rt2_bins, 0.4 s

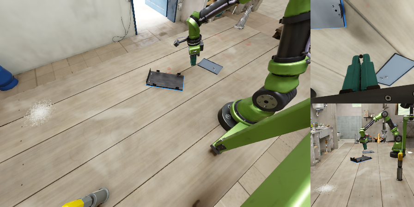R 376 -29 91, -15 -20 -97, 81 -59 0, 6. Camera 37 463 531, 43 -28 -85, -55 -84 0

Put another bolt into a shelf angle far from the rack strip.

0 122 162 127 153 111 212 245
